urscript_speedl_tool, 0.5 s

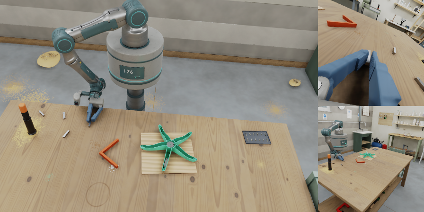R -337 1263 1146, -7 29 -95, -100 -7 6, 8. Base. Camera 1283, 4 70 71, 100 -6 0

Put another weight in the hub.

speedl(in_tool([0.024, 0.002, -0.007, 0.00, 0.00, 0.00]), a=5)
rq_move(255)
set_base([0.000, 0.000, 0.000])
